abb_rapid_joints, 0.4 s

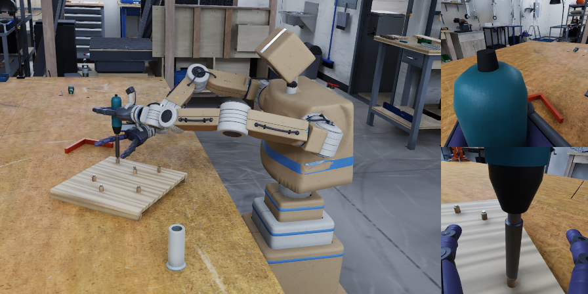R joints 113 12 -133 78 11 -24 -149, 689 -17 847, 80 56 -21, 57 -82 0, 126, tips 0 -75 146, 0 74 147. L joints 114 1 -122 53 10 -2 -148, 702 -85 973, 67 -74 -8, -74 -68 1, 0, tips 0 -23 143, 0 -30 157. Torso joints 257. Base. Camera 707 1523 1440, -24 -91 -35, -97 23 5
T_ROB_R: MoveAbsJ [113.2,12.5,-132.6,77.7,11.2,-23.6,-149.3], vmax, fine, tool0;
T_ROB_R: g_MoveTo 126.1;
T_ROB_R: Set_thumb [0.0,-74.5,146.1];
T_ROB_R: Set_index [0.0,73.9,146.7];
T_ROB_L: MoveAbsJ [113.9,0.9,-121.6,53.0,10.0,-1.9,-148.3], vmax, fine, tool0;
T_ROB_L: g_MoveTo 0.0;
T_ROB_L: Set_thumb [0.0,-22.9,143.1];
T_ROB_L: Set_index [0.0,-30.0,157.4];
Set_torso [257.5];
Set_base [0.0,0.0,0.0];

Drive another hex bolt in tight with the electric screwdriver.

T_ROB_R: MoveAbsJ [113.2,12.5,-132.6,77.6,11.1,-23.5,-149.2], vmax, fine, tool0;
T_ROB_R: Set_thumb [0.0,-73.8,146.1];
T_ROB_R: Set_index [0.0,74.4,146.8];
T_ROB_L: MoveAbsJ [113.3,0.8,-121.8,53.1,10.3,-2.1,-148.5], vmax, fine, tool0;
T_ROB_L: Set_thumb [4.0,-56.9,110.1];
T_ROB_L: Set_index [-4.0,26.6,138.5];
